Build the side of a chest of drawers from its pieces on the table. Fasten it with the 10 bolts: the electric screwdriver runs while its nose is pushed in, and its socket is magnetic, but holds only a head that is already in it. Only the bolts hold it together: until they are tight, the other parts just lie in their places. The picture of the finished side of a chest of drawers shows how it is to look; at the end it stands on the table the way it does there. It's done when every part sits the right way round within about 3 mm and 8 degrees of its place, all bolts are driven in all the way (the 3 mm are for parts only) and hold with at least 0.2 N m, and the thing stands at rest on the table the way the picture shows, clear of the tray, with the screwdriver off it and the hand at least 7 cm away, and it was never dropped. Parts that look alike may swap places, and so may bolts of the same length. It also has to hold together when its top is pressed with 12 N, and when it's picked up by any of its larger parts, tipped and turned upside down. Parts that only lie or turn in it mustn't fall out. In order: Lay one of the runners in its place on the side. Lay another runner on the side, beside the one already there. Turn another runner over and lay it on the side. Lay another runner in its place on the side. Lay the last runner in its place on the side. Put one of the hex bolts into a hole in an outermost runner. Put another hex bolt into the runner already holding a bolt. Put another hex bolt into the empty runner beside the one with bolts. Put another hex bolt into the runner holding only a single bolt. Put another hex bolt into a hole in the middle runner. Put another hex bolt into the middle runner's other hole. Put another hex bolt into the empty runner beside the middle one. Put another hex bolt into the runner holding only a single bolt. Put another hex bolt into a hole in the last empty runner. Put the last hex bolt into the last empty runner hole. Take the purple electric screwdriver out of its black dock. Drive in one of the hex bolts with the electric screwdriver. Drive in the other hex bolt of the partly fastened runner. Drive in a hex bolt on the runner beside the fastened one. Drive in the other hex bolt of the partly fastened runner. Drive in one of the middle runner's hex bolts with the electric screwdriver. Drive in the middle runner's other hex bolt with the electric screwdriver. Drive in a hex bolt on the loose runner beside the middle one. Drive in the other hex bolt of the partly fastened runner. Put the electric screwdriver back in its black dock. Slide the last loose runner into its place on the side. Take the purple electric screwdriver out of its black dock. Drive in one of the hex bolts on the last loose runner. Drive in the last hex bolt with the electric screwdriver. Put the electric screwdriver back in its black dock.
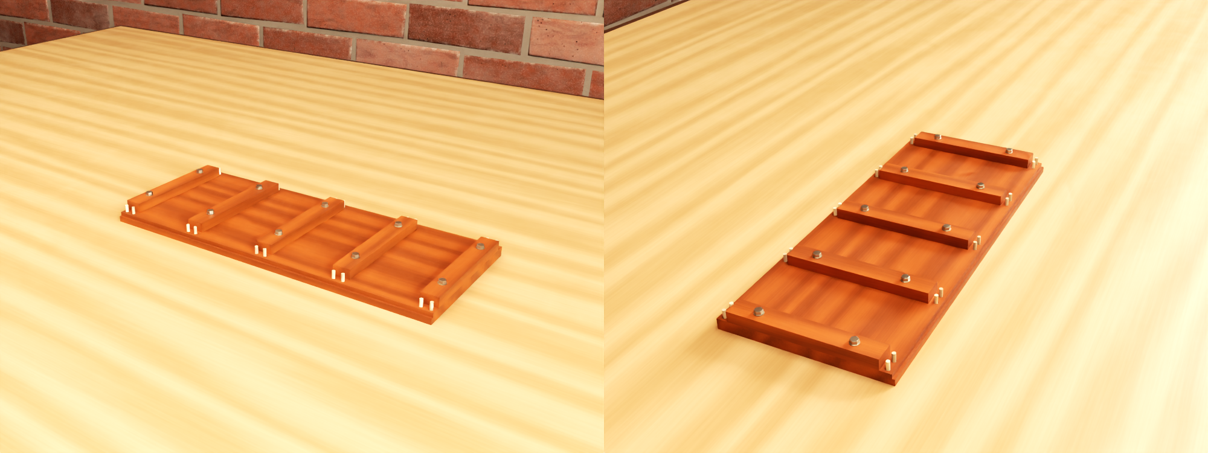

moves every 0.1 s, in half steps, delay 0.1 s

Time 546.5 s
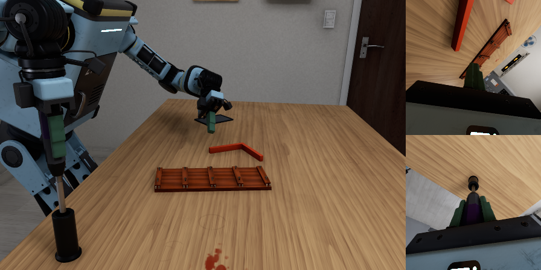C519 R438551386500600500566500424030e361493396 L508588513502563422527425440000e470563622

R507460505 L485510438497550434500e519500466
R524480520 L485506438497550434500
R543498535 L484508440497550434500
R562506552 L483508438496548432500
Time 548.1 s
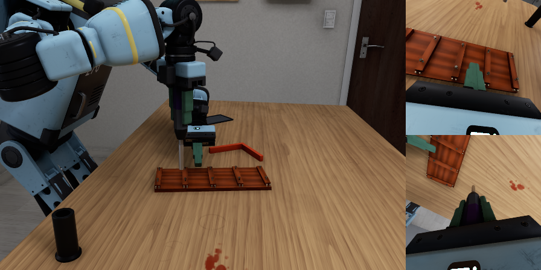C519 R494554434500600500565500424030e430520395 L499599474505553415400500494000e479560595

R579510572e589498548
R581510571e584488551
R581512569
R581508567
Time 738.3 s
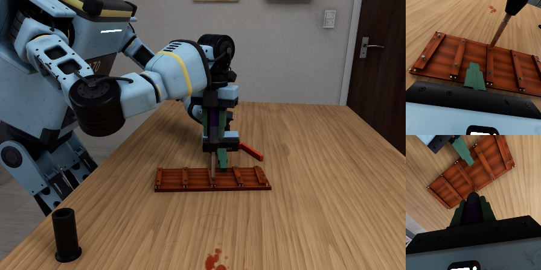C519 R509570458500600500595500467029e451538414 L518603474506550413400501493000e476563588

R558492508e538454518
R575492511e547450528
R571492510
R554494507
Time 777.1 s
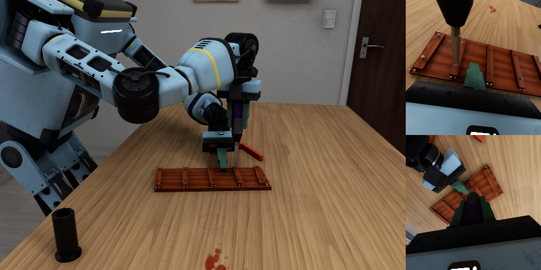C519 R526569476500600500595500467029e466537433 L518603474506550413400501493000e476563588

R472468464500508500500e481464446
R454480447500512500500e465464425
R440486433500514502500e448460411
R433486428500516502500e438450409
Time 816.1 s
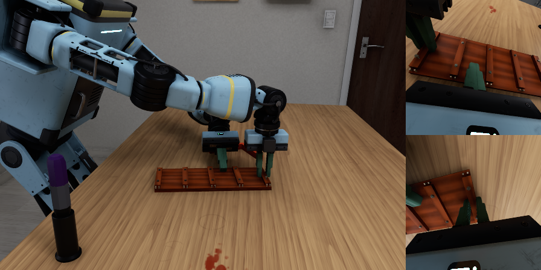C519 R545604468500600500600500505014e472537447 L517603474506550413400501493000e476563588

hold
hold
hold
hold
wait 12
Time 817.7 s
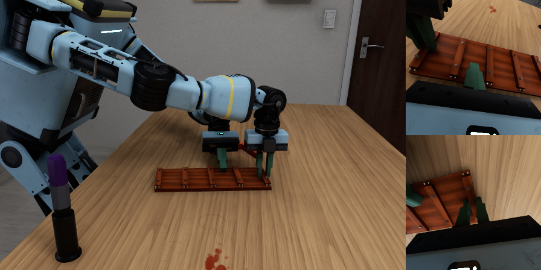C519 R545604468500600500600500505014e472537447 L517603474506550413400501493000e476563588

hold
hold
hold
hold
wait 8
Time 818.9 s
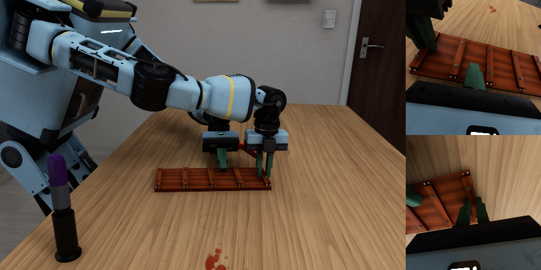C519 R545604468500600500600500505014e472537447 L517603474506550413400501493000e476563588

hold
hold
hold
hold
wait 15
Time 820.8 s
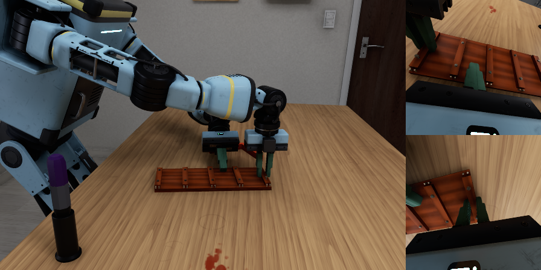C519 R545604468500600500600500505014e472537447 L517603474506550413400501493000e476563588

hold
hold
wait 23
R502506498500500500515
R502506498500500500513
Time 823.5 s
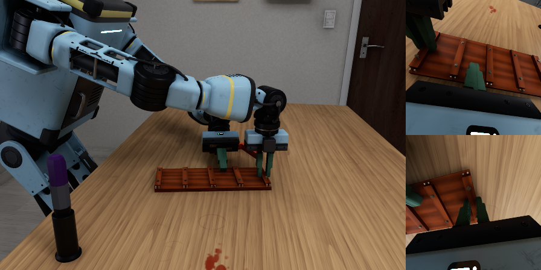C519 R545604468500600500600500505018e472537447 L517603474506550413400501493000e476563588

R502504500
hold
R502498502
R502490500
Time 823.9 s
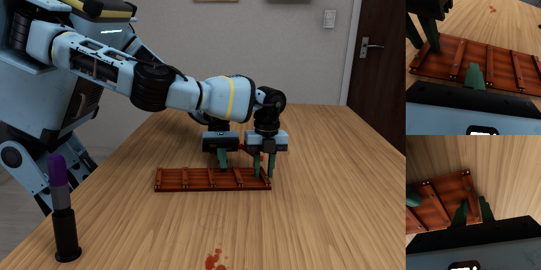C519 R545604468500600500600500505027e472537447 L517603474506550413400501493000e476563588

R502474498
R500454498e500474478
R488444488500504500500
R467450471500510502500
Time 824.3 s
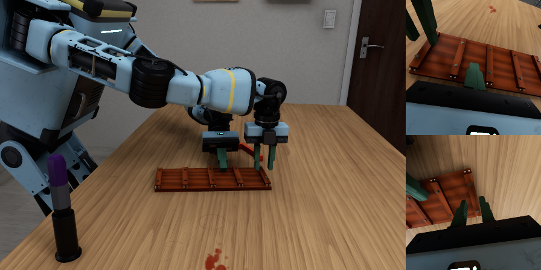C519 R544595468501600500600499504027e472532441 L517603474506550413400501494000e476563587

R447462454500516502500
R436466446502520500500
R427468441502522500525
R424470438500522502500
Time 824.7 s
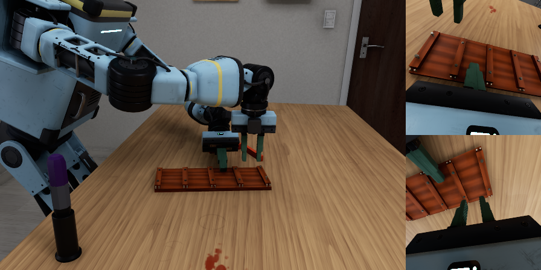C519 R530587457501600500600499491029e461532422 L517603474506550413400501493000e476563588

R424470438500522502500
R423470440500522502500
R422470438500524502500
R424470438502524502500e426476436
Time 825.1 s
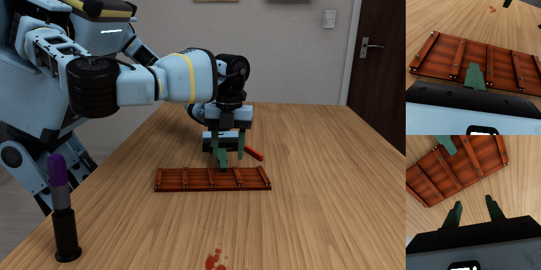C519 R513580444501600499597499474052e446530406 L517603474506550413400501493000e476563588

R424472436502522502500
R424472438500522502500
R424472438500522502500
R424472438500522502500
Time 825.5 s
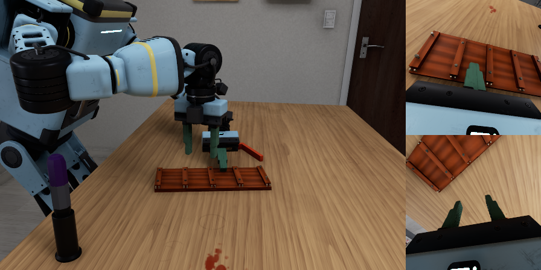C519 R497573431501600500591499458052e429524394 L517603474506550413400501493000e476563588

R422470436500524502500
R422470438500524502500
R424470438500522502500
R427470440500522502500
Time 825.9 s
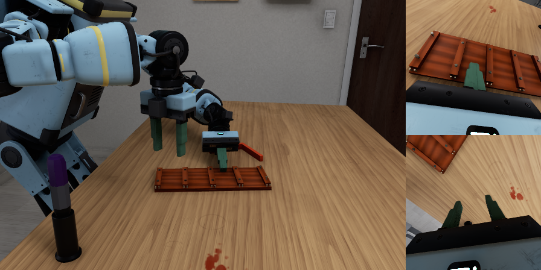C519 R479566418501600500582499443052e408516388 L517603474506550413400501493000e476563588

R427470440500522502500
R425470440500522502500
R424468438500522500500
R426468438500522500500
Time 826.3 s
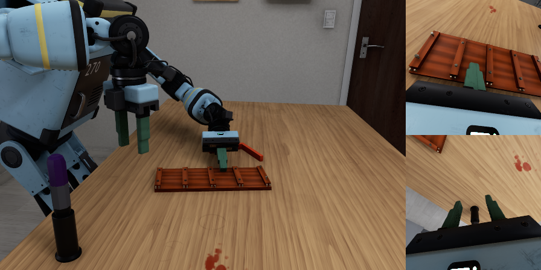C519 R463559405501600499572499431052e388505387 L517603474506550413400501493000e476563588

R427468440500522500500
R425470440500522502500e415466525
R427470441500522502500
R432474445502520502500
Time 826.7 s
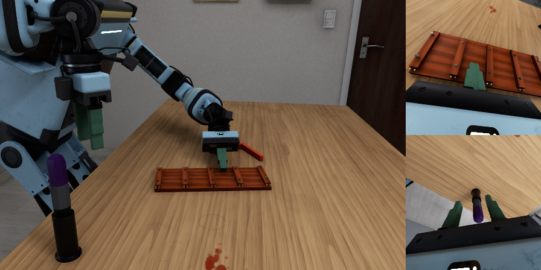C519 R446552393500600499559499420052e369497393 L517603474506550413400501493000e476564588

R447482454500516500500
R468496469500512500500
R485510484
R497516492
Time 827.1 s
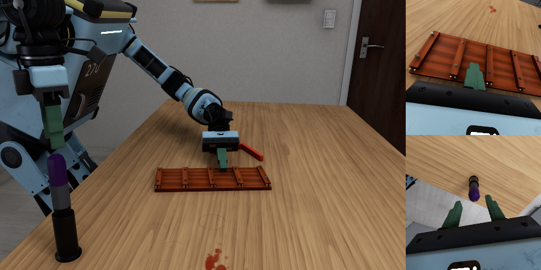C519 R437551386501600500552500415052e361493397 L517603474506550413400501493000e476564588

R502516498
hold
hold
hold
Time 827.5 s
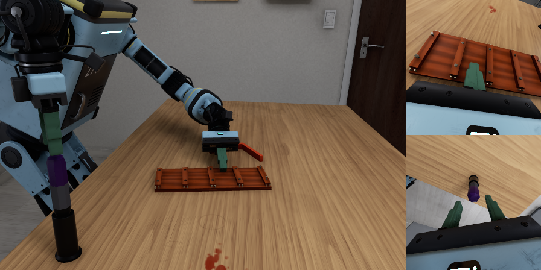C519 R437553386501600500552500415052e361493397 L517603474506550413400501493000e476564588

hold
hold
hold
hold
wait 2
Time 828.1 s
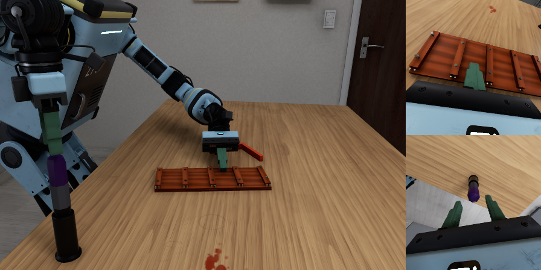C519 R437552386501600500552500415052e361493397 L517603474506550413400501493000e476564588

hold
hold
hold
hold
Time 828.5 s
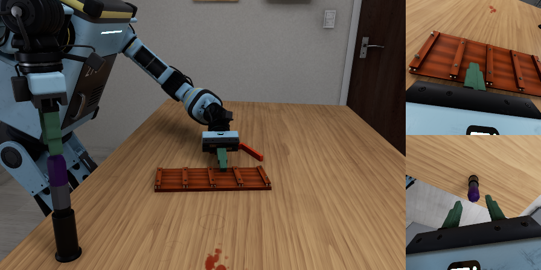C519 R437553386501600500552500415052e361493397 L517603474506550413400501493000e476564588

hold
hold
hold
hold
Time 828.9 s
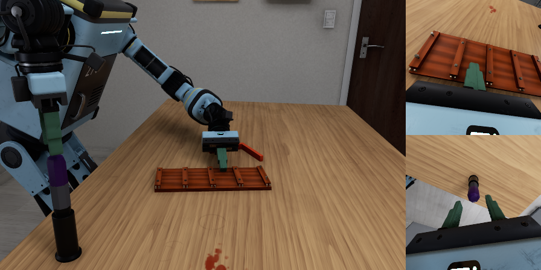C519 R437553386501600500552500415052e361493397 L517603474506550413400501493000e476564588

hold
hold
hold
hold
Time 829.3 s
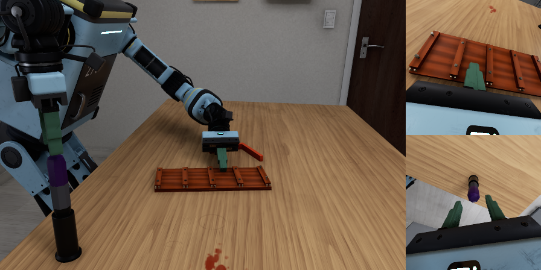C519 R437552386501600500552500415052e361493397 L517603474506550413400501493000e476564588

hold
hold
hold
hold
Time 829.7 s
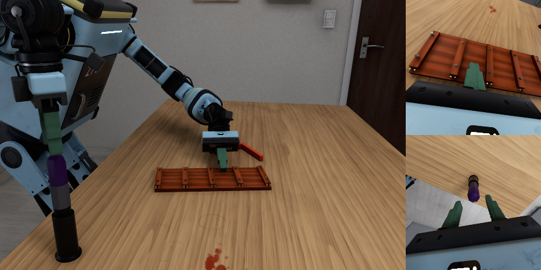C519 R437552386501600500552500415052e361493397 L517603474506550413400501493000e476564588

hold
hold
hold
hold
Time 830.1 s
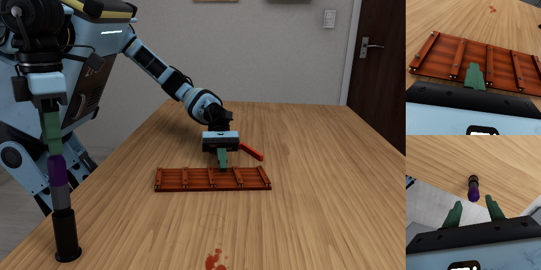C519 R437552386501600500552500415052e361493397 L517603474506550413400501493000e476564588

R504506497500498500500
R506514497
R506528499500498502500
R504546499e505510495
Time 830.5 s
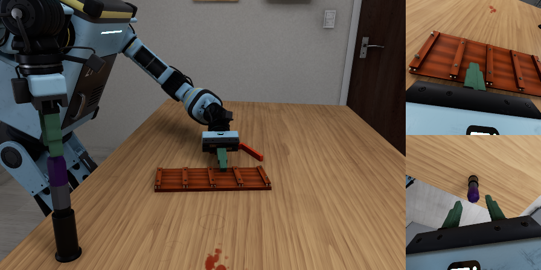C519 R438554386501600500553500415052e362494396 L517603474506550413400501493000e476564588

R502562500500498500500
R502570498
R502570498
R502564500
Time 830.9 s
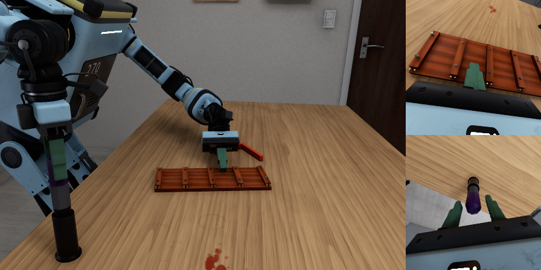C519 R437568385500600500554500416052e364495395 L517603474506550413400501493000e476564588

R502550500
R502530500
R502514500
R502506500
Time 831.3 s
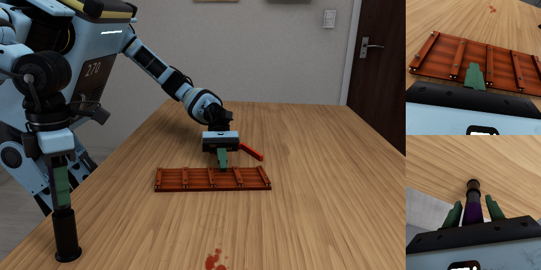C519 R438576386500600500554500416052e366496394 L517603474506550413400501493000e476564588

hold
R504502497500500500460
R504502497500500500460
R502502500500500500460
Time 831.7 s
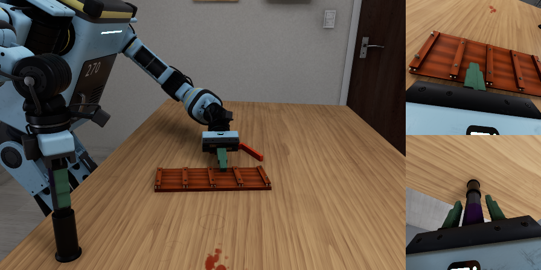C519 R438577386501600500554499416042e366496394 L517603474506550413400501493000e476564588

R502500500500500502465
hold
hold
hold
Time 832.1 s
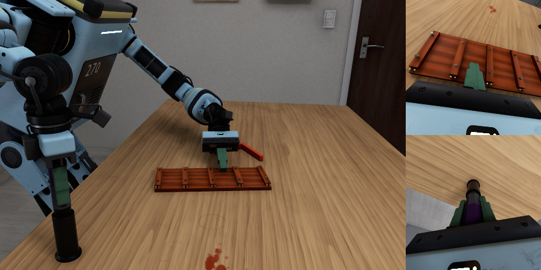C519 R438577386500600500554500416030e366496394 L517603474506550413400501493000e476564588

hold
hold
hold
hold
hold
